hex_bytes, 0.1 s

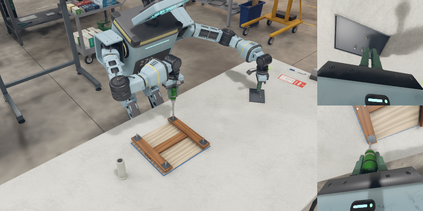R 38 935 1328, 0 100 0, -86 0 -51, 31. L 603 1087 1584, 0 100 0, 13 0 99, 9. Base. Camera 1122, -3 60 80, 100 4 0

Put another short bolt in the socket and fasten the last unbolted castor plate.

8017FF806800800800FFF800800800800800800EA6800800800
